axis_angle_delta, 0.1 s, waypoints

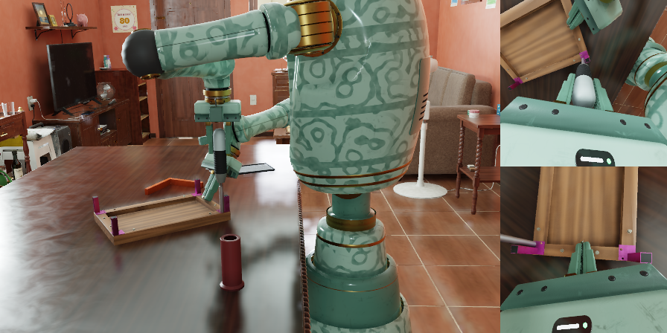R 397 25 39, 23 54 -81, 91 -41 -1, 2. L 318 100 196, 1 -2 -100, -95 -30 0, 32. Base. Camera -227 1250 483, 36 -90 -26, -93 -37 -3

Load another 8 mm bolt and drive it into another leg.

right position: 0.0 0.0 -0.2; rotation: 0.11 0.49 -0.87 0.7; gripper: 0.0
left position: 0.0 0.0 5.0; rotation: -0.52 0.85 0.10 0.2; gripper: 2.2
base: 0.0 0.0 0.0
